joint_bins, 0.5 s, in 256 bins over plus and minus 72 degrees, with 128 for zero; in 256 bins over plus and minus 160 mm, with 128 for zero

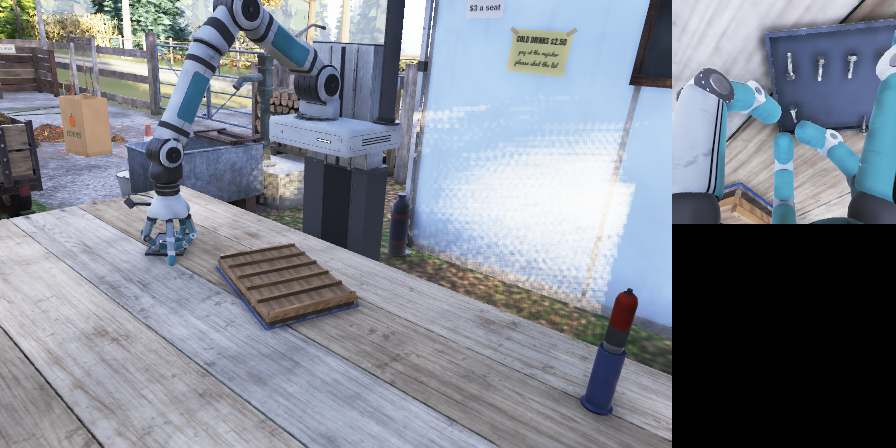R joints 0 52 99 0 29 -167, 592 -1 780, 0 0 -100, -98 22 0, 20, tips 0 -18 132, 111 -36 131, 10 15 133, -11 14 132, -113 -37 129. Torso joints 716. Base. Camera 1206 1059 1293, -72 -60 -34, -65 75 5

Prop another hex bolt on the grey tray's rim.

129 130 127 128 126 127 31 128 128 128 128 128 128 128 128 128 128 128 128 128 128 128 128 128 128 128
